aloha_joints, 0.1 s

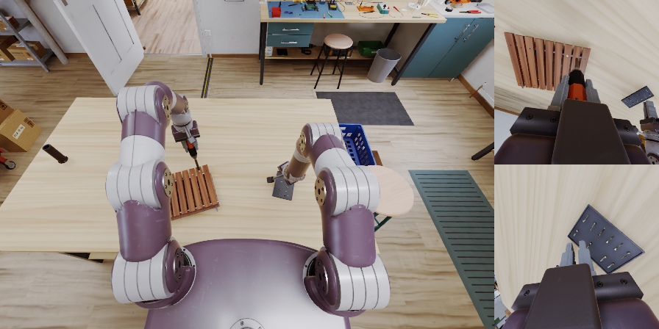R joints -3 59 33 80 1 -22 61, 534 -163 831, 48 2 -88, -75 -51 -42, 12. L joints 7 54 7 74 0 45 12, 557 251 997, -2 0 -100, 33 -95 -1, 31. Torso joints 830. Base. Camera 16 3 1693, 55 1 -83, 2 -100 0
[0.126, 0.945, 0.126, 1.294, -0.003, 0.780, 0.210, 0.33, -0.058, 1.033, 0.581, 1.395, 0.014, -0.378, 1.066, 0.13, 0.830, 0.000, 0.000, 0.000]

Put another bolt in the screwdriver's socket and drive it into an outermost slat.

[0.133, 0.951, 0.127, 1.289, -0.001, 0.770, 0.211, 0.00, -0.031, 1.044, 0.509, 1.357, 0.048, -0.146, 1.170, 0.13, 0.830, 0.000, 0.000, 0.000]
